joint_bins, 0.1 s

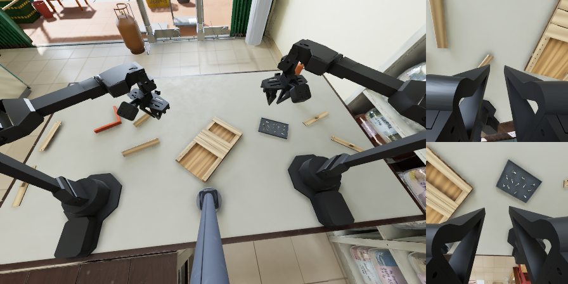R joints 34 -9 102 1 88 28, 314 -293 215, -2 0 -100, 11 -99 0, 34. L joints 49 7 90 -2 85 17, 319 187 177, 0 6 -100, -53 -85 -5, 20. Head -6 60. Camera -94 -7 652, 50 -5 -87, -10 -100 0

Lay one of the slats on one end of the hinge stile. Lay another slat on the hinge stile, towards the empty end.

114 125 138 128 121 111 131 124 121 148 128 113 103 79 128 128
